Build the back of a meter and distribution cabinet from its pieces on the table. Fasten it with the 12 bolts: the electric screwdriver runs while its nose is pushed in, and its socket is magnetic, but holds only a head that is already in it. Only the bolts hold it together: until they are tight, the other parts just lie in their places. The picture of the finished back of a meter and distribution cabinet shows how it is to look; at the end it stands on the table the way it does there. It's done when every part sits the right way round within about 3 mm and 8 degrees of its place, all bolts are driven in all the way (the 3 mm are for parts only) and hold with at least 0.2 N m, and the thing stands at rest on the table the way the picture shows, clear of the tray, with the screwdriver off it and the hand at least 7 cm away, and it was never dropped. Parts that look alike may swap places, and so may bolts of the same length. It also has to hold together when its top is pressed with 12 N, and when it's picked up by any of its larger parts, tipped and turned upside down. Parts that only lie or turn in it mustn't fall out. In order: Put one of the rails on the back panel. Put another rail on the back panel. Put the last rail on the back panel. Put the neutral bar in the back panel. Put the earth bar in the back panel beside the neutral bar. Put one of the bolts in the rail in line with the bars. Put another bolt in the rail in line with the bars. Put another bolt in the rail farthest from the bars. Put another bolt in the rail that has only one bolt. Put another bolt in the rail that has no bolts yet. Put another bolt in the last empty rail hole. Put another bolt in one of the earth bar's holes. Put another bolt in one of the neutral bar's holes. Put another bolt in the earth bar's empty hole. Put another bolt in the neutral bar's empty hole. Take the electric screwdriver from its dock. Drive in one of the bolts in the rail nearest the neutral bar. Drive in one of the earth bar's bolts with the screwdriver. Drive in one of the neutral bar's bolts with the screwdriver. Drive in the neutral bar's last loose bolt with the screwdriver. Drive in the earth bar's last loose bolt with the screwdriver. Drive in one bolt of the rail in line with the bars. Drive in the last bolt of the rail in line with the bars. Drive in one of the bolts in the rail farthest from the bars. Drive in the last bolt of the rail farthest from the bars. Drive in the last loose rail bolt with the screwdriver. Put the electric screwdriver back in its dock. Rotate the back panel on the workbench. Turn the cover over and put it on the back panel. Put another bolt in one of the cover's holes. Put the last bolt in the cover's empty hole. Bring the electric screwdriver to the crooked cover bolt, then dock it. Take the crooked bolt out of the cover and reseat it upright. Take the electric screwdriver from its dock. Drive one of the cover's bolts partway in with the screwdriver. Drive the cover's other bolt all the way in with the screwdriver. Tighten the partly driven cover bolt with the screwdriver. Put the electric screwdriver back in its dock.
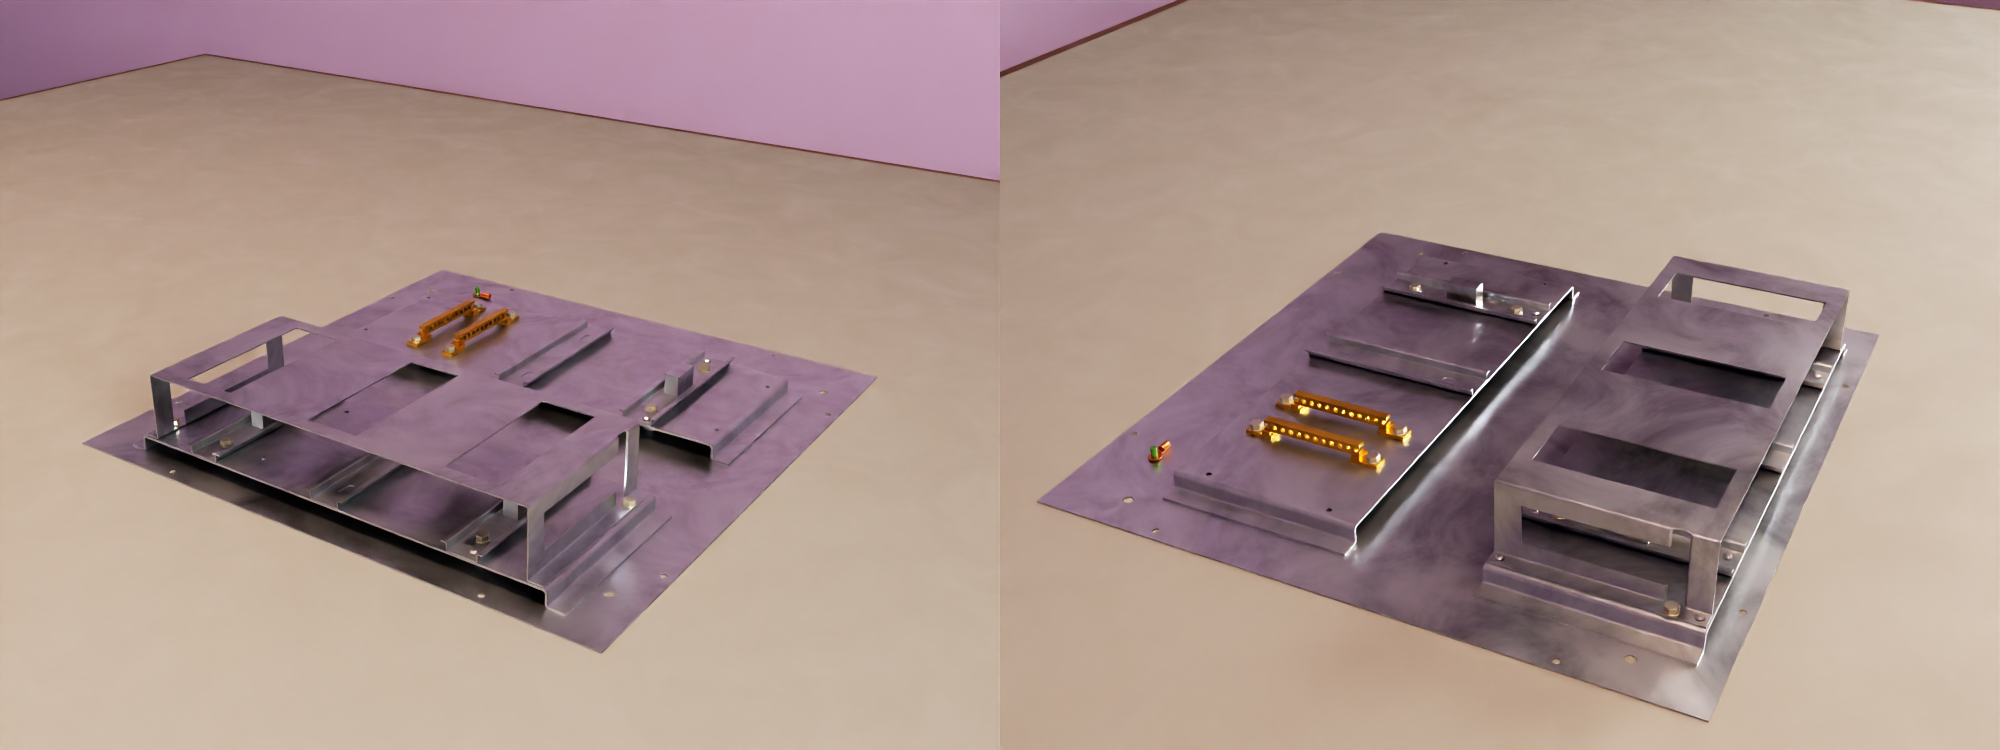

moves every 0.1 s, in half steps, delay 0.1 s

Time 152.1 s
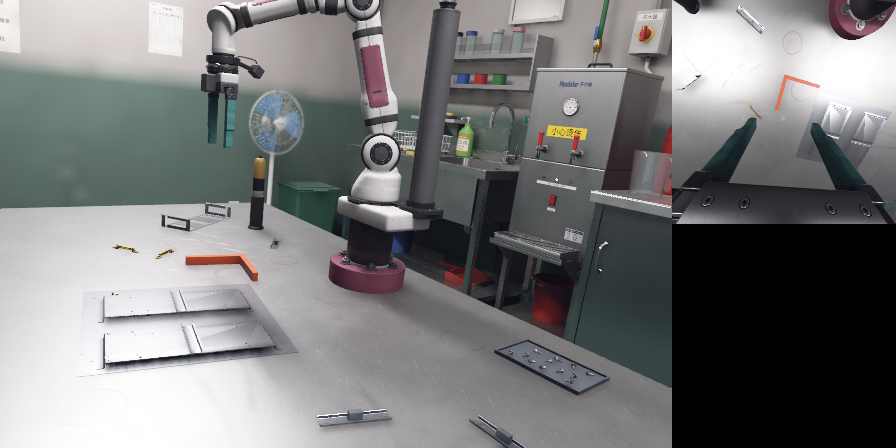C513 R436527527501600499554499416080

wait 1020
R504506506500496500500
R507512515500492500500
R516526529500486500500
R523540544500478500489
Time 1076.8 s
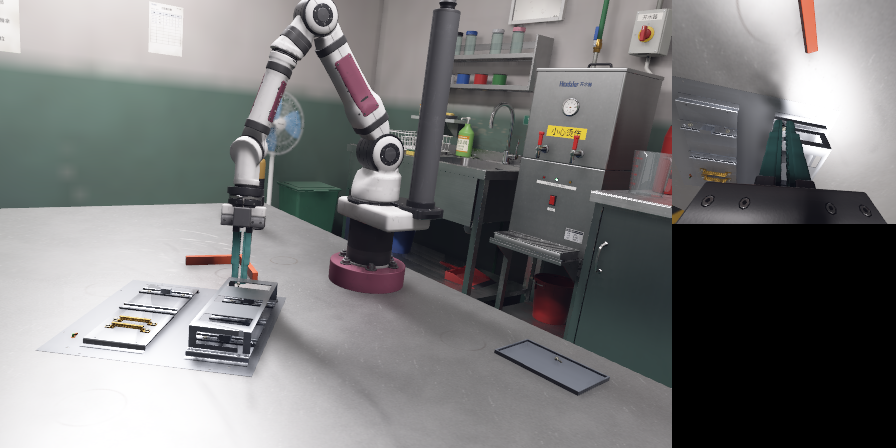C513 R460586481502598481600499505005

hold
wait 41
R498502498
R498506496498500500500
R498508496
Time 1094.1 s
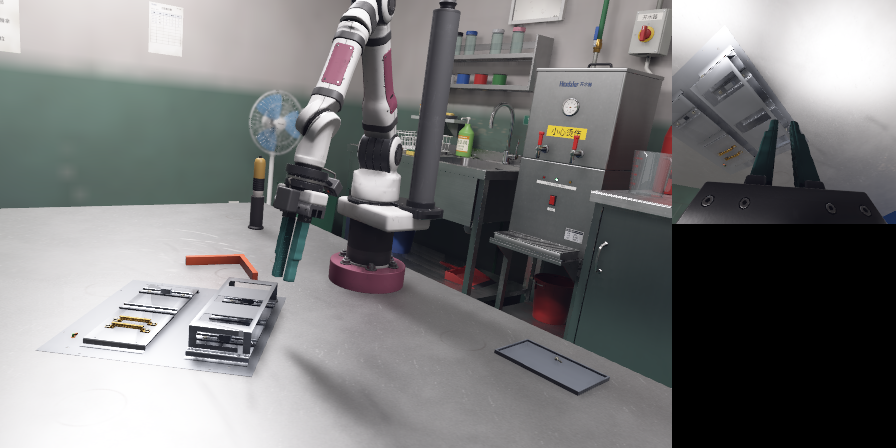C513 R482569445487598485574499433016

R576502455498542496497
R581502458500542496500
R589504458500544496500
R595504461498544496500
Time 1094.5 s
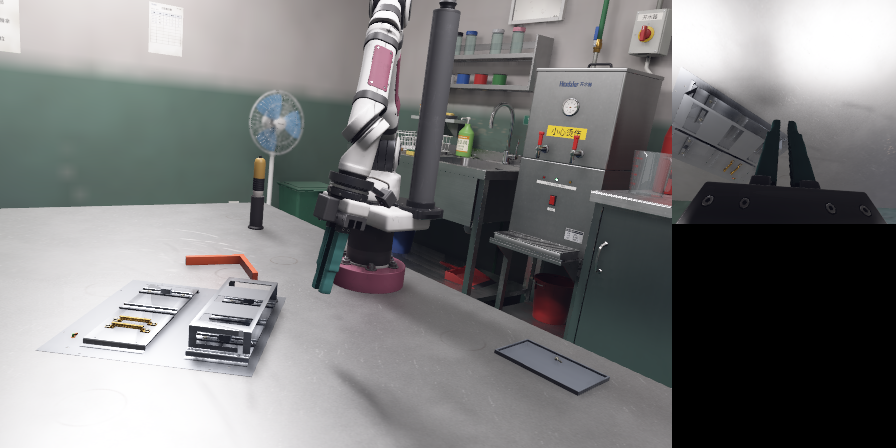C513 R499569435483598490546499411010

R597502465498544496500
R600502471498544496500
R604502478500544496500
R605508486500544496500
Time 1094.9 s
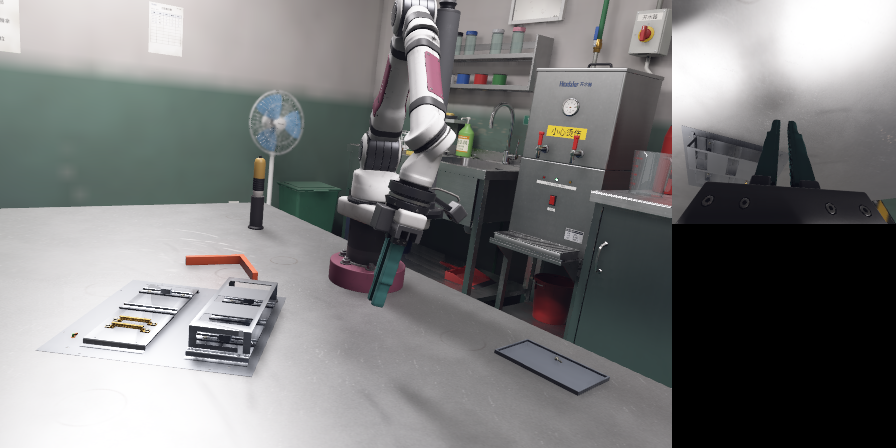C513 R520570429481598496514498401010

R605512490498544496500
R605514496498542496500
R604514502500542494500
R604514508500542494500
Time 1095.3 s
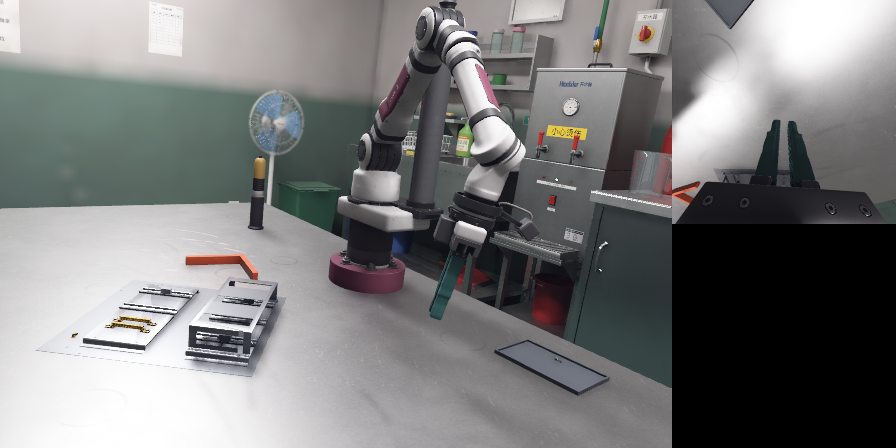C513 R542572428480598501481498402010

R601514514500540496500
R601516520500538496500
R598518525500540496500
R600520533500540496500
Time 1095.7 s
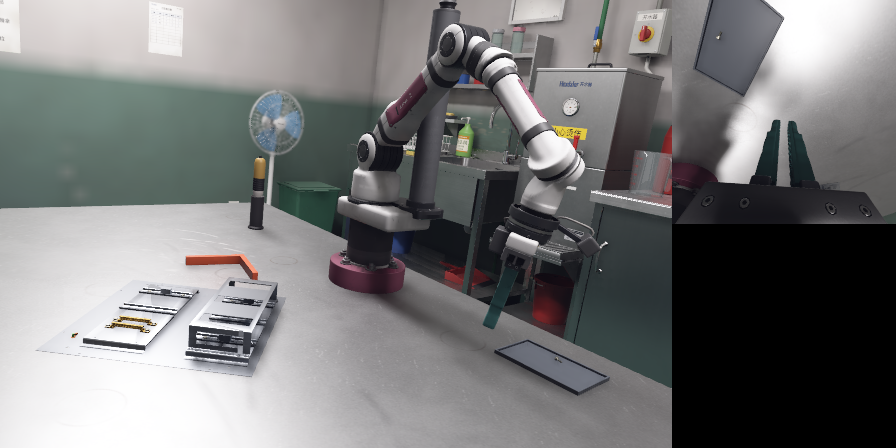C513 R564574431482598507453498412010

R601524538500540494500
R599528539500540494500
R593528539502536496500
R580528536502530496500
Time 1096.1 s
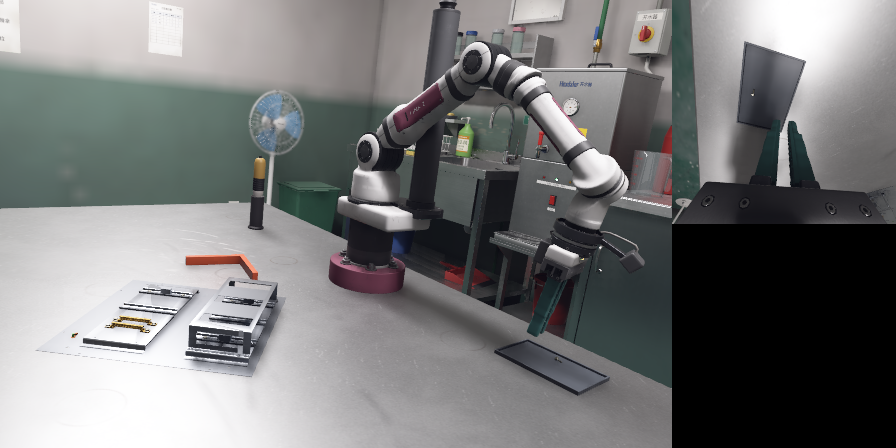C513 R586579440486598511429498430010

R562530531500524496500
R539526521500516496500
R521518512500508496500
R510510505500504498500
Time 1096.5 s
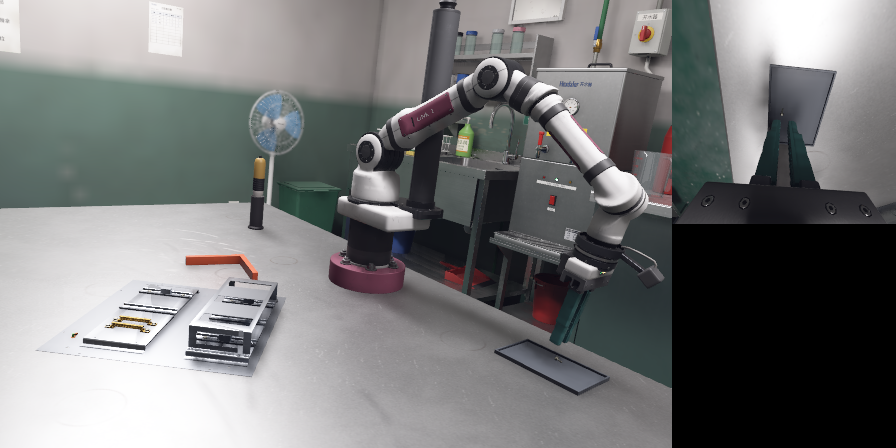C513 R597585445489598513419499442010

R504506502
hold
hold
hold
hold
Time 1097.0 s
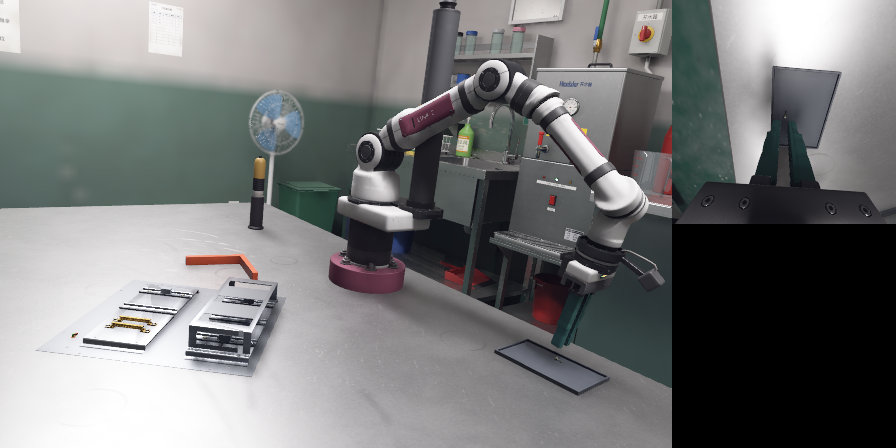C513 R598586446490599513418499443010

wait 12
R500502500
R498506500
R498510500
R498516500
R498520500
